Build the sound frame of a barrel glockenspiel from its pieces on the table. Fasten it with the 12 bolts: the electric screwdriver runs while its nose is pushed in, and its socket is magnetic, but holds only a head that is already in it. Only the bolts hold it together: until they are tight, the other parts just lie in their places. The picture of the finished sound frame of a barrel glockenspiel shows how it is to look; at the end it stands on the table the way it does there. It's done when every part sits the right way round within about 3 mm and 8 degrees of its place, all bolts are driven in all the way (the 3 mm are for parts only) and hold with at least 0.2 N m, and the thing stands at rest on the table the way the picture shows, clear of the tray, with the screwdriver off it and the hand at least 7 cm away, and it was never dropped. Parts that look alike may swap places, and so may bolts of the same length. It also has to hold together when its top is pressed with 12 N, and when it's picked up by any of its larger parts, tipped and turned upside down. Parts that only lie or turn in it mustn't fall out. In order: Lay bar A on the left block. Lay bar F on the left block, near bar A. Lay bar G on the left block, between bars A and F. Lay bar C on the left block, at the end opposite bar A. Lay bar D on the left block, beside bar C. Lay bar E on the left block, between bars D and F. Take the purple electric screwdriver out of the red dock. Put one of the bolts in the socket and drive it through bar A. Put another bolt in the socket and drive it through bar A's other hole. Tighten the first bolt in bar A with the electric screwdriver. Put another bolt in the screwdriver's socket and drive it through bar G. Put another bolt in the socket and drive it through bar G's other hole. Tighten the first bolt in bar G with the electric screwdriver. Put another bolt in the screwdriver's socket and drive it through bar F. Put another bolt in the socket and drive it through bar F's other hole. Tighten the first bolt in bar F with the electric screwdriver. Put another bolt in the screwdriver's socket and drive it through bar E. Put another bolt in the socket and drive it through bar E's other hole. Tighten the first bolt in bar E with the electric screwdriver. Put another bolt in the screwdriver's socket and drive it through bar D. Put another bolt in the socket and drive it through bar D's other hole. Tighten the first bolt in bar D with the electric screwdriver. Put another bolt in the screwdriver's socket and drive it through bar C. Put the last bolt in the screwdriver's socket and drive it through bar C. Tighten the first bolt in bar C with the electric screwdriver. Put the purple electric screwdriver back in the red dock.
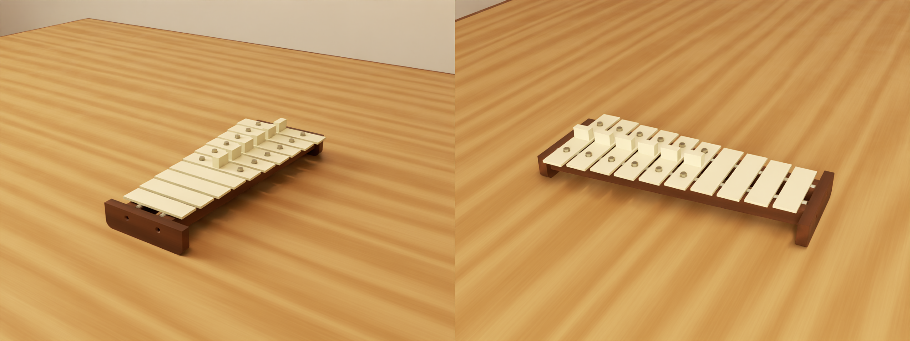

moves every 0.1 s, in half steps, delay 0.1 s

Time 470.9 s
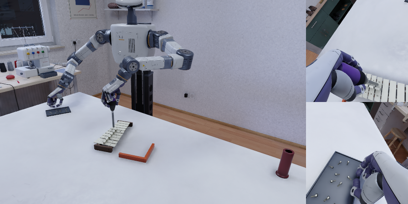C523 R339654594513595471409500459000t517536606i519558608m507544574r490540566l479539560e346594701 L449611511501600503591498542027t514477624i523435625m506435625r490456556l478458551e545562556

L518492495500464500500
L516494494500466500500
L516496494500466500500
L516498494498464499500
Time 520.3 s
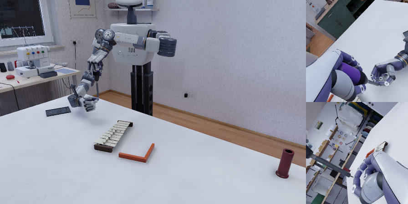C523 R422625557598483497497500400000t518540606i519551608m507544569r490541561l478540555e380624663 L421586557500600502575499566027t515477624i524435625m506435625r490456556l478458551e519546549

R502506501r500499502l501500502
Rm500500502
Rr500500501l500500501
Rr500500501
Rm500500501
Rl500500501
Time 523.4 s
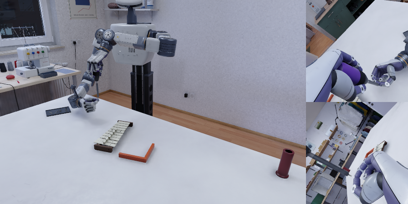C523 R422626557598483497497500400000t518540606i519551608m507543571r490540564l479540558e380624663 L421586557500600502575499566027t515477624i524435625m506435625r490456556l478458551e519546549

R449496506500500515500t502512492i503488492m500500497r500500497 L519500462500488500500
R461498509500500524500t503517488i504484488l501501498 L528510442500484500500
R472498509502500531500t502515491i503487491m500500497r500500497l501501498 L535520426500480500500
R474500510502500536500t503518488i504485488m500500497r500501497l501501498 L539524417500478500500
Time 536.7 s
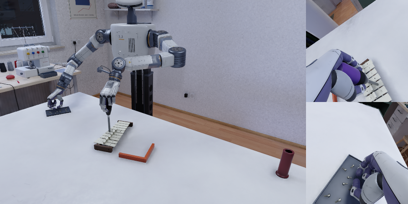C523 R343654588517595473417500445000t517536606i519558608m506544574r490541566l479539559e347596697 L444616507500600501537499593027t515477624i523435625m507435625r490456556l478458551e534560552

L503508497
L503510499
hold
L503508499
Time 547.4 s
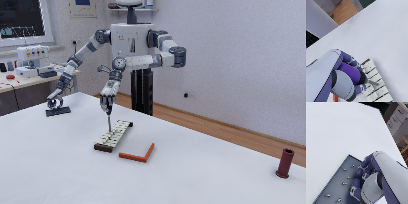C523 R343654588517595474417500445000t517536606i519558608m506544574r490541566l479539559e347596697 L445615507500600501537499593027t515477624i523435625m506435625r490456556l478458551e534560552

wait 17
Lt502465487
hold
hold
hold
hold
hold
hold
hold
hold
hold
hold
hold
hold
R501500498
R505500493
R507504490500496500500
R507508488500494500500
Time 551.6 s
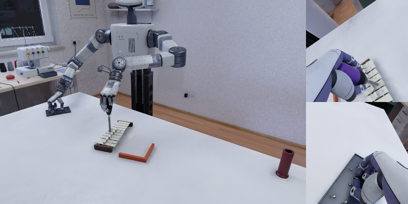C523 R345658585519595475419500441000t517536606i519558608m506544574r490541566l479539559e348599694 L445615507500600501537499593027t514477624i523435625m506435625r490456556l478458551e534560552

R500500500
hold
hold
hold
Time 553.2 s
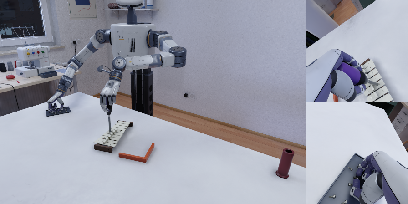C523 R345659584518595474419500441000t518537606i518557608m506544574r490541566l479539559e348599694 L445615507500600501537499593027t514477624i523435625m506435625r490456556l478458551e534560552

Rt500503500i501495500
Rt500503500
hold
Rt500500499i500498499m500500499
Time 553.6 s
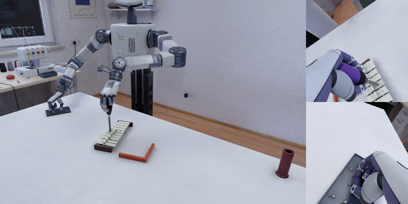C523 R345658585518595474419500441000t518540607i519553609m506543574r490541566l479539559e348599694 L445615507500600501537499593027t514477624i523435625m506435625r490456556l478458551e534560552

Rt500501498i500498498m500500497r500500498l500500498e524528506
Rr500500497
Rt500501499m500500497l500500497
Rm500500497r500500497
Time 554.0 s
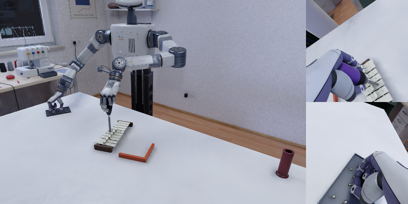C523 R345659584519595474419500441000t518539606i519552608m506544572r490541564l479540558e351603695 L445615507500600501537499593027t514477624i523435625m506435625r490456556l478458551e534560552

R501502503l500501498
R499498502m500500498r500501498
R499496502
R500494500
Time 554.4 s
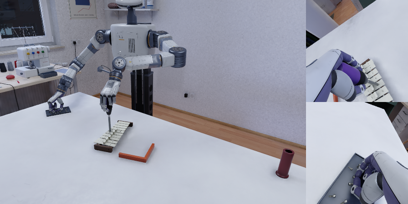C523 R345659585519595475419500441000t518539606i519552607m506544569r490541561l479540555e351602695 L445615507500600501537499593027t514477624i523435625m506435625r490456556l478458551e534560552

R500494500
hold
hold
R500498500
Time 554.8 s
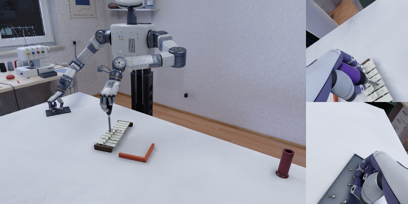C523 R345658585519595475419500441000t518539606i519552608m506544568r490541561l478541555e351602695 L445615507500600501537499593027t514477624i523435625m506435625r490456556l478458551e534560552

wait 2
Lt501465487
Rt500504498i500497498m500500499r500500499l500500499
Rt501505498i501495498m500500497r500501497l500500498
Lt502465487
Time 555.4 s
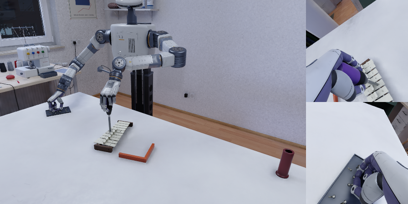C523 R345658585519595475419500441000t518539606i519552608m506544567r490542560l478541554e351602695 L445615507500600501537499593027t514477624i523435625m506435625r490456556l478458551e534560552

Ri501495497m500500497l500501498
Rt501506497m500501497r500501498l500501498
hold
Rr500501498l500500498
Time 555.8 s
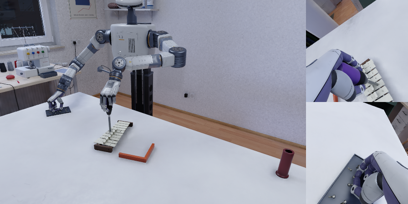C523 R345658585519595475419500441000t518539606i519552608m506545563r490543557l478542552e351602695 L445615507500600501537499593027t514477624i523435625m506435625r490456556l478458551e534560552

Rt500506497
hold
hold
hold
hold
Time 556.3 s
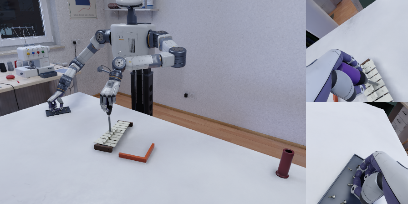C523 R345658585519595475419500441000t518540606i519552608m506545563r490543556l478541551e351602695 L445615507500600501537499593027t514477624i524435625m506435625r490456556l478458551e534560552

hold
hold
Lt503465487
hold
hold
hold
Li498515495
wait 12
Ri501494497
R502490501500496500500t501511493i502490493m500500501r500499501l501500501 L499492502500502500500
R505474498500492500500t503517488i504484488 L498484505
R511462494500484500500t503518487i504483487 L496476509500506500500e503484499
R520458489500476500500t503519487m500500499r499500499 L494472513500512500500
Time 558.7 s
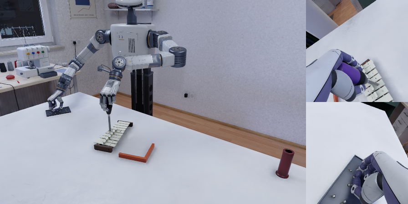C523 R345654584520595475422500438000t518540606i519552608m506545564r490542557l479541551e348599695 L444613507500600501538499593027t514477624i524435625m506435625r490456556l478458551e534558552

R533456484500470500500r499501499l500500499 L492470518500516500500
R542454479500464500500 L487470525500520500500
R552456475500462500500 L485468529500520500500
R558462473500462500500 L484470532500520500500
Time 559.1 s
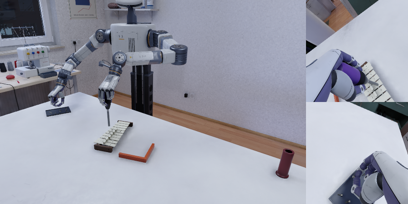C523 R353644581524595481439500421000t518540606i519552608m507545563r490543556l478541551e343593691 L442607511500600501549499587027t514477624i524435625m506435625r490456556l478458551e536556552

R560468474496464494500 L483470534500520500500
R555470474493468486500 L482468536500520500500
R549476478492472479500 L483468538502520501500
R548478480490474474500 L482466540500520500500
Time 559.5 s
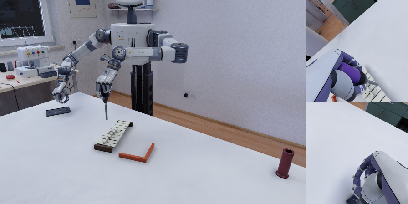C523 R366638575534593485461500408000t518540606i519552608m507545563r490543556l478541551e341592686 L438601519500600501562499579027t514477624i524435625m506435625r490456556l478458551e536553552

R546480479489478471500 L482468540500520500500e497480497
R545484478489480469500e500508480 L480470539500520500500
R544486480492480468500 L481470538503520499500
R541486481492480468500 L481468538502520501500
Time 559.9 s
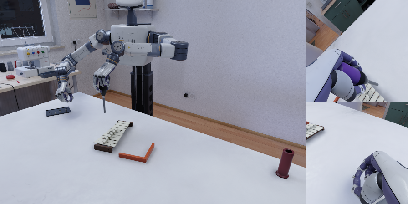C523 R377633571556582487477500403000t518540606i519552608m507545563r490543556l478541551e341593682 L434594527501600501573499569027t514477624i524435625m506435625r490456556l478458551e535549551

R545490483495480467500 L484474541500520500500t504465487
R545488483496482465500t503518488 L483470538500518500500
R545488483496484465500 L481470538500518500500
R545490483496486465500 L479472537500520500500
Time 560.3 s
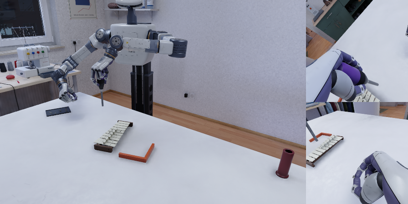C523 R387630567575565493491500400000t518540606i519552608m507545563r490543556l478541551e346600676 L430589535501600501582499557027t514477624i524435625m506435625r490456556l478458551e533547551

R545490483498490464500 L482474536500520500500
R547492481499496462500 L484474537500520500500
R547494481499500462500 L484476537500520500500t503465487
R549494482497500462500 L483476538502520501500
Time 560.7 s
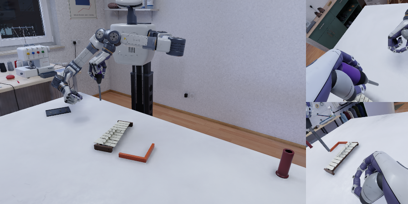C523 R398627563590543497497500400000t518540606i519552608m507545563r490543556l478541551e354608670 L427584543501600501590499544027t515477624i524435625m506435625r490456556l478458551e530545550

R550494485497500462500 L484476537502520501500
R548494484499500462500 L486478533500520500500
R548494484499500462500 L486482531500520500500
R548494486499500462500 L485486530500520500500
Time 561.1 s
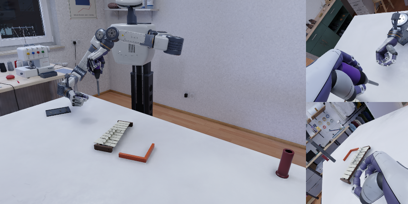C523 R409625560599515497497500400000t518540606i519552608m507545563r490543556l478541551e365617667 L423579551501600501595499530027t514477624i524435625m506435625r490456556l478458551e527543550

R544494489498500464500 L487488525500518500500
R539496491498500469500 L492490518500516500500
R531498494500500476500 L495492511500512500500
R526498496499500482500 L497496507500510500500
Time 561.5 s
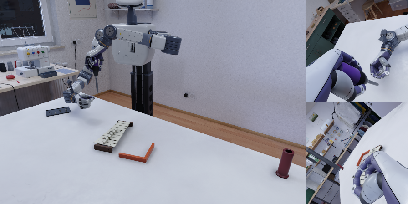C523 R417623557600491497497500400000t518540606i519552608m507545563r490543556l478541551e376622664 L421577555501600501598498518027t514477624i524435625m506435625r490456556l478458551e525543549

R521498498499500488500 L498498505502508501500
R516498498501500494500 L498500504
R512498499 L499498502500502500500
R507498499 L499498502
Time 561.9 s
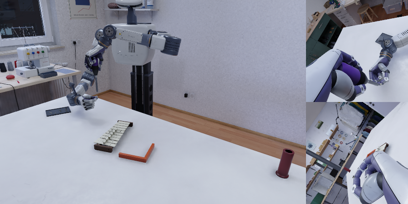C523 R422622557598483497497500400000t518540606i519552608m507545563r490543556l478541551e380624663 L420577556501600501599499513027t514477624i524435625m506435625r490456556l478458551e524544549

R504498500
hold
hold
hold
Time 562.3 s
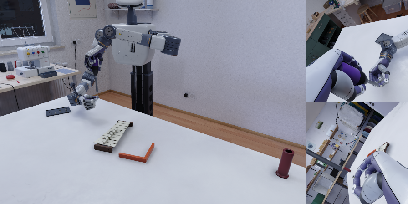C523 R422622556599483497497500400000t518540606i519552608m507545563r490543556l478541551e380624663 L420577556501600501599499513027t514477624i524435625m506435625r490456556l478458551e524544549

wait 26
Lt502465487
hold
hold
hold
hold
hold
Lt503465487
hold
hold
hold
hold
hold
hold
hold
hold
hold
hold
hold
hold
hold
L499504502
L501512503
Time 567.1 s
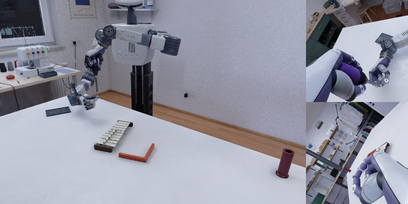C523 R422622556599483497497500400000t518540606i519552608m507545563r490543556l478541551e380624663 L420578556501600501599499513027t514477624i524435625m506435625r490456556l478458551e524544549

L501520503
L502524501
L502522501
L502516501
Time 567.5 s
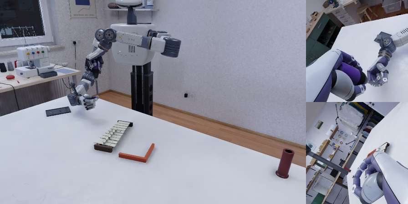C523 R422622556599483497497500400000t518540606i519552608m507545563r490543556l478541551e380624663 L420583557501600501599499513027t514477624i524435625m506435625r490456556l478458551e525547549

L499510502
L499504502
hold
hold
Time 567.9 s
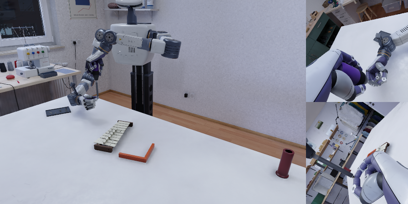C523 R422622556599483497497500400000t518540606i519552608m507545563r490543556l478541551e380624663 L420585557501600501599499513027t514477624i524435625m506435625r490456556l478458551e525548549

hold
L500498500
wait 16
L502498501
hold
L502500501
hold
L500500500
L500500500
hold
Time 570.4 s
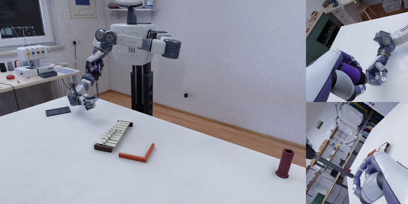C523 R422622556599483497497500400000t518540606i519552608m507545563r490543556l478541551e380624663 L420585557501600501599499513027t514477624i524435625m506435625r490456556l478458551e525548550

L502500501
hold
L500498500
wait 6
Li497516495
Rt502518487
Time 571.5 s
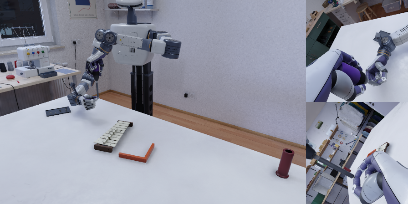C523 R422622556599483497497500400000t518540606i519552608m507545563r490543556l478541551e380624663 L420585557501600501599499513027t514477624i523435625m506435625r490456556l478458551e525548550

hold
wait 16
L502498501
L504498502
L503498503
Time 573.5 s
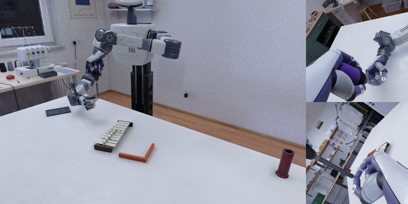C523 R422622556599483497497500400000t518540606i519552608m507545563r490543556l478541551e380624663 L421585557501600501599499513027t514477624i523435626m505435625r490456556l478458551e525548550

L501500503498498499500t502465487
L499500502498494499500
L497500501500492500500
L498498499500488500500
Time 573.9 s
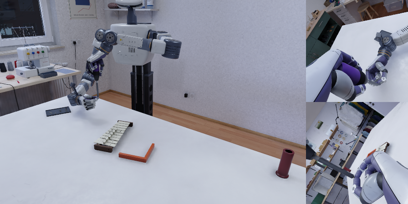C523 R422622556599483497497500400000t518540606i519552608m507545563r490543556l478541551e380624663 L420585557501600501599499517027t514477624i523435625m505435625r490456556l478458551e525548550

L499498497500486500500
L499498497500482500500
L501500498498476499500
L503500499498472499500
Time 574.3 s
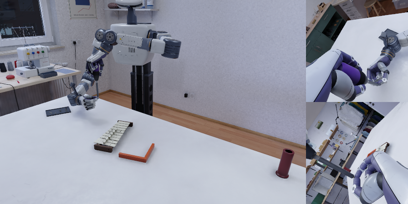C523 R422622556599483497497500400000t518540606i519552608m507545563r490543556l478541551e380624663 L420585557501600501595499530027t514477624i523435625m505435625r490456556l478458551e525547549

L504498502498468499500
L502498501500464500500
L500500500498464499500
L500500500499468497500
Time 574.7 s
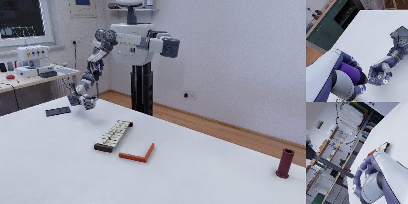C523 R423622556599483497497500400000t518540606i519552608m507545563r490543556l478541551e380624663 L421585557500600501585499553027t514477624i523435625m505435625r490456556l478458551e522546549

L499500502499474497500
L500500500498480499500
L502500501498486499500e491490500
Re500500500
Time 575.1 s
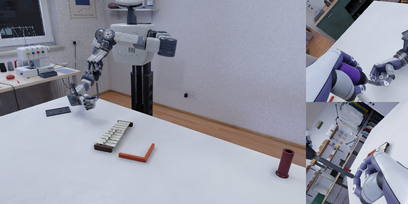C523 R422622556599483497497500400000t517540606i519552608m507545563r490543556l478541551e380625663 L421585557500600501575499566027t514477624i523435626m505435625r490456556l478458551e519545549

hold
hold
hold
hold
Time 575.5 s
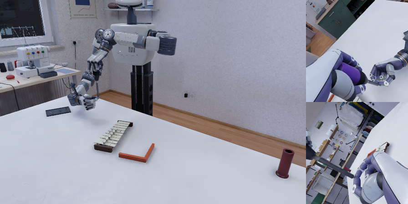C523 R422622556599483497497500400000t517540606i519552608m507545563r490543556l478541551e380624663 L421585557500600501575499566027t514477624i523435626m505435625r490456556l478458551e519544549

L500498500
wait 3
Li499516494
hold
hold
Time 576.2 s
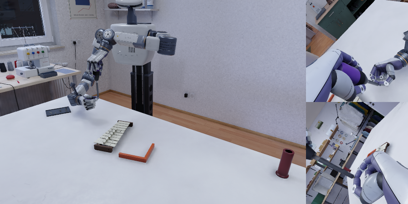C523 R422622556599483497497500400000t517540606i519552608m507545563r490543556l478541551e380624663 L421585557500600501575499566027t514477624i524436625m506435625r490456556l478458551e519544549

hold
Lm500514494
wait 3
Rt503518487
hold
hold
L500500500
hold
Lt503465487
L502498501
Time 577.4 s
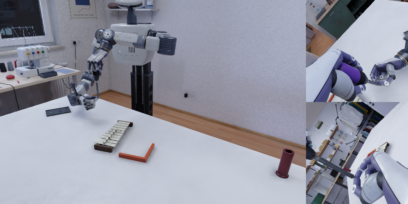C523 R422622556599483497497500400000t517540606i519552608m507545563r490543556l478541551e380624663 L421585557501600501575499566027t514477624i524436625m506435625r490456556l478458551e519544549

L501498503
hold
L498498504500496500500
L497498503500492500500
L497500501501490498500
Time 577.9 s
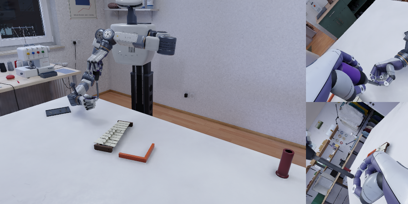C523 R422622556599483497497500400000t517540606i519552608m507545563r490543556l478541551e380624663 L420585557501600501573499568027t514477624i524436625m506435625r490456556l478458551e518544549

L499500497503488499500
L500500496502482501500
L502500496500478500500t504465487
L503500499500474500500
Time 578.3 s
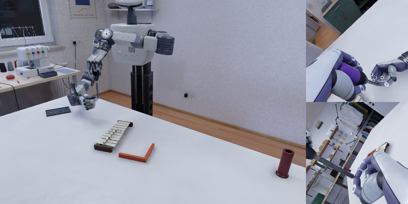C523 R422622556599483497497500400000t517540606i519552608m507545563r490543556l478541551e380624663 L420586556501600501564498577027t514477624i524436625m506435625r490456556l478458551e515543549

L502498501500470500500
L502498501500466500500
L501498503500464500500
L501498503500466500500
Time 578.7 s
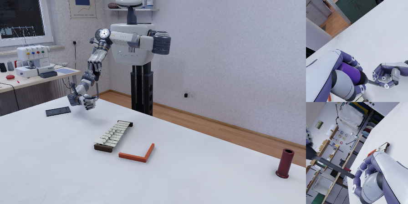C523 R422622556599483497497500400000t518540606i519552608m507545563r490543556l478541551e380624663 L421586556500600502543498590027t514477624i524436625m506435625r490456556l478458551e510543549

L500498500498470499500
L500498500501478498500
L500498500501484498500
hold
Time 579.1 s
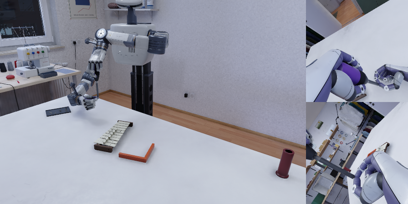C523 R422622556599483497497500400000t517540606i519552608m507545563r490543556l478541551e380624663 L421586556500600502526498596027t514477624i524436625m506435625r490456556l478458551e505543550

L500498500500496500500
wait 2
Lt504465487
hold
Rt503517489i504484488l500501500
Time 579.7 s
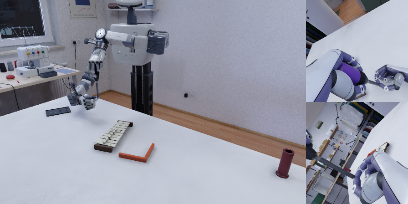C523 R422622556599483497497500400000t517540606i519552608m507545562r490543556l478542551e380624663 L421586556500600502525498597027t514477624i524436625m506435625r490456556l478458551e505543550

Rt502513492i503488491m500501499r500500499
Rt502509495i502491494
Rt501506497i501493496
Rt501505498i501495497
Rt501503498i501496497m500499501
R500502500i501497498m500499502r500500501l501499501
R500506500t501502499m500499503r500499503l501499502
R500510500t500502499i500498499m500499504r500499504l501499503
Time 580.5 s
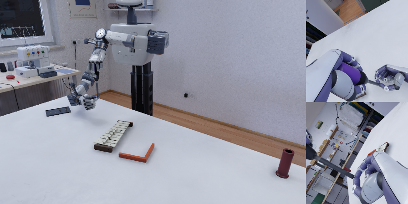C523 R422623556599483497497500400000t518539606i519552608m507545564r490543557l478541551e380624663 L421586556500600502525498597027t515477624i524436625m506435625r490456556l478458551e505543550

R500512500t500501499m500499504r500499504l501499503
R499512502i500499499m500499504r500499503l501499503
R499510502m500500503r500499503
R502510501m500500503l500499502 Lt504465487
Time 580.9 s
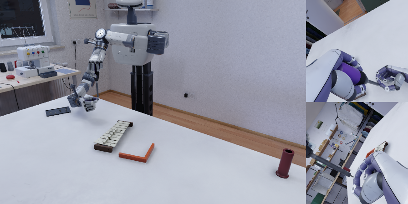C523 R422625557599483497497500400000t518540606i519551607m507543568r490541561l479540555e381624663 L421586556500600502525498597027t515477624i524436625m506435625r490456556l478458551e505543550

Rt499501500r500499502
Rm500500502l500500502
R500500500
Rr500500501
Rm500500501l500500501
